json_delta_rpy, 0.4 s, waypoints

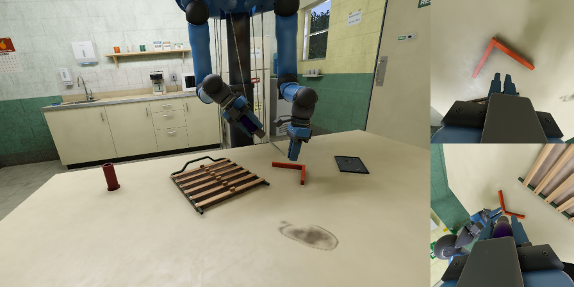R 497 -13 199, 18 64 -75, -29 -69 -66, 39. L 491 133 77, 1 -16 -99, 100 0 1, 11. Base. Camera 1224 -130 412, -94 -4 -33, -2 100 -8

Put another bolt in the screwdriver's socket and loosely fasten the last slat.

{"right": {"position": {"x": -0.6, "y": -4.3, "z": 0.8}, "rotation": {"roll": -0.3, "pitch": -0.4, "yaw": 0.5}, "grip": 0.31}, "left": {"position": {"x": -1.5, "y": 2.5, "z": -0.3}, "rotation": {"roll": 0.3, "pitch": 0.4, "yaw": 0.5}}}
